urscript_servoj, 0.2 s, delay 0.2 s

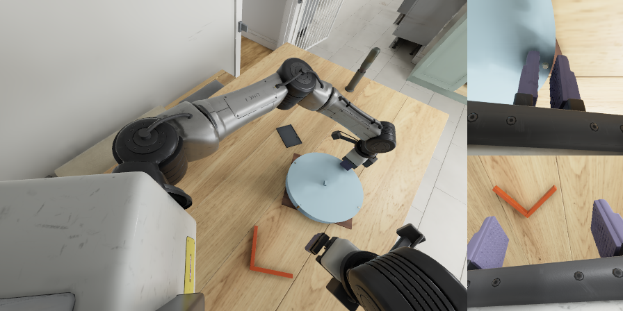R joints 84 14 -77 122 82 -98 67, 362 38 274, 13 11 -98, 64 -77 0, 94. L joints 83 40 -108 66 94 -68 148, 629 344 64, 0 0 -100, 85 53 0, 16. Torso joints 546. Base. Camera 165 66 678, 4 49 -87, 100 -8 0
servoj([1.4715, 0.2377, -1.3522, 2.1377, 1.4282, -1.7181, 1.1642]) # right
rq_move(0) # right
servoj([1.4532, 0.6898, -1.8807, 1.1479, 1.6477, -1.1862, 2.5851]) # left
rq_move(212) # left
set_torso([0.546])
set_base([0.000, 0.000, 0.0000])

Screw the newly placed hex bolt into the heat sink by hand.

servoj([1.4522, 0.6928, -1.8790, 1.1519, 1.6446, -1.1856, 2.6192]) # left
set_base([0.000, 0.000, -0.0002])
